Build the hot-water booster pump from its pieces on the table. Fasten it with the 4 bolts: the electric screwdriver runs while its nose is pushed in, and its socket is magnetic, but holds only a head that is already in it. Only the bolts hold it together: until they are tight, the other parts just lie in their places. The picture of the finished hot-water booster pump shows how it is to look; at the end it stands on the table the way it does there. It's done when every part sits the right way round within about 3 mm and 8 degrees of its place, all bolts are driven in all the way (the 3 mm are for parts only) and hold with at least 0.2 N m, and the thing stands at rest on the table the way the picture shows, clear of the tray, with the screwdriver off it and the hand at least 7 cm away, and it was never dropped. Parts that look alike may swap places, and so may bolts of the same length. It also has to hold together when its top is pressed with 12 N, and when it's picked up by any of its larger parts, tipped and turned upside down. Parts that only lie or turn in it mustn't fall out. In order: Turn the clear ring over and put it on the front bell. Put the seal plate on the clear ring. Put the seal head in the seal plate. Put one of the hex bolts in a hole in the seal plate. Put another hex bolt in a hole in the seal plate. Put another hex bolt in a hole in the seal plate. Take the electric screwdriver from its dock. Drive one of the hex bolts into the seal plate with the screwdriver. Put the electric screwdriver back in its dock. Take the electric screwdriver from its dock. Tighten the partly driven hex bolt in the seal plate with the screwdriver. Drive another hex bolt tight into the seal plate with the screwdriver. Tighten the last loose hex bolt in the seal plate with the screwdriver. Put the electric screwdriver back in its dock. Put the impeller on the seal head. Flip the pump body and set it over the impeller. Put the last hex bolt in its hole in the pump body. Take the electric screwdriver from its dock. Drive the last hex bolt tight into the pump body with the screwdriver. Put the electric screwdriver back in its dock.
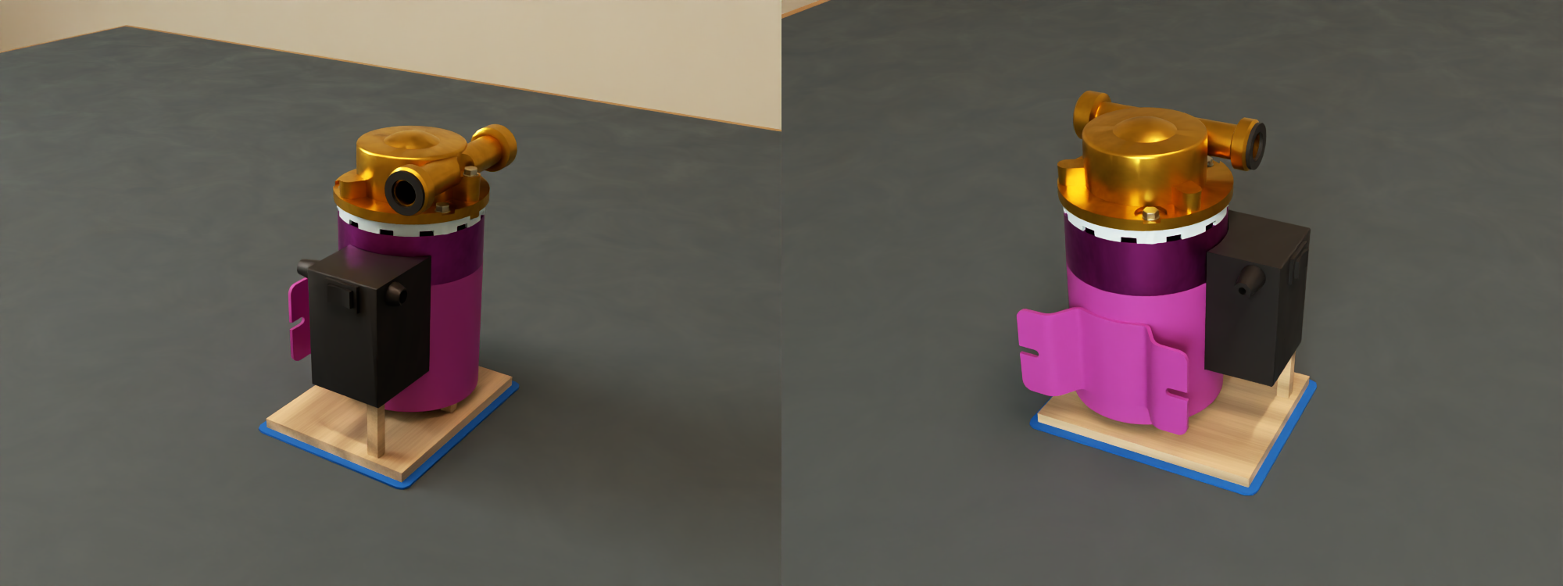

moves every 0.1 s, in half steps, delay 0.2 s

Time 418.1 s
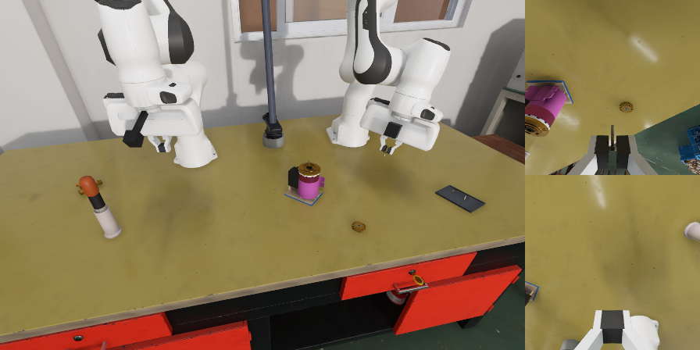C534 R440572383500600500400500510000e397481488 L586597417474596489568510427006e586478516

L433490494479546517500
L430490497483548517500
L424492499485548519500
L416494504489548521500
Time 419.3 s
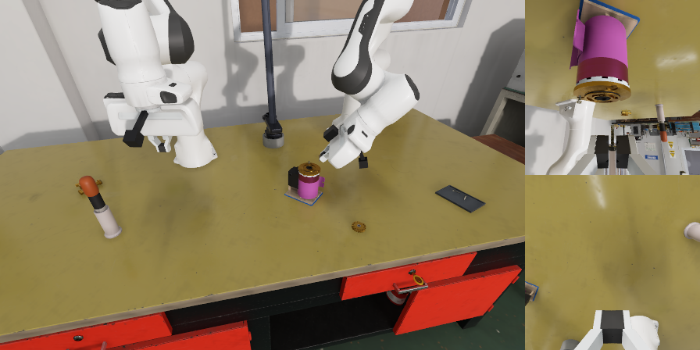C534 R440572384500600500400500510000e397481488 L541604420435574518473500404006e602484490

L500504500500500500500
hold
hold
hold
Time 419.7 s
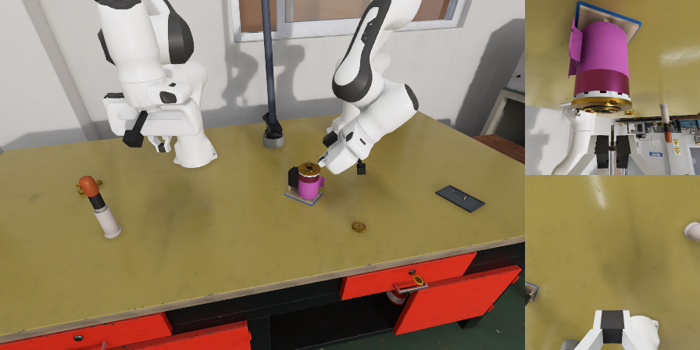C534 R440572383500600500400500510000e397481488 L541606419434573519472500404006e604486488

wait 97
L500504500
L502518500500498500500
L502530502500496500500
L500526502
hold
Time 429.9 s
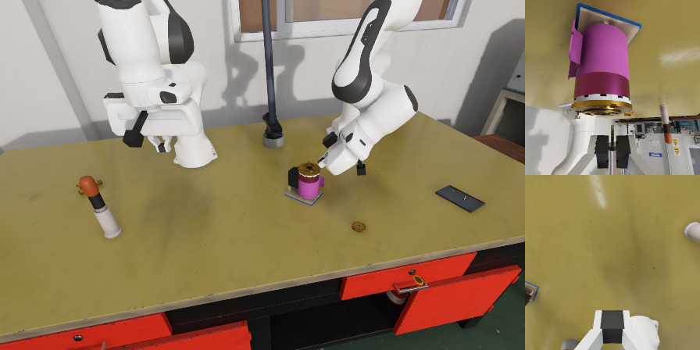C534 R440572383500600500400500510000e397481488 L541608419434573518473500404006e605487486

hold
hold
hold
hold
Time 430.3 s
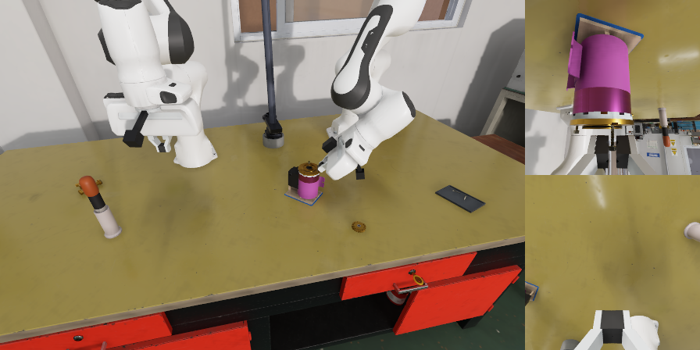C534 R440572383500600500400500510000e397481488 L541611419434573517474500403006e605488484

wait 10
L500500500500500502500
L502502500500498504500
hold
hold
hold
